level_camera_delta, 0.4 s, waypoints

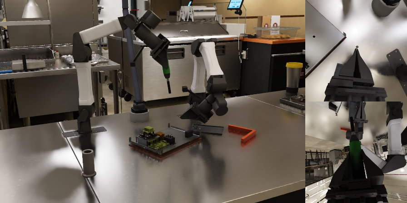R 52 238 1447, 74 67 2, -3 0 100, 30. L 133 489 1503, -65 74 18, 21 -5 98, 1. Camera 1307, 0 26 96, 100 2 0

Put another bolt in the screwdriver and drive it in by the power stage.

R500500500500500500490 L482461497503479549499
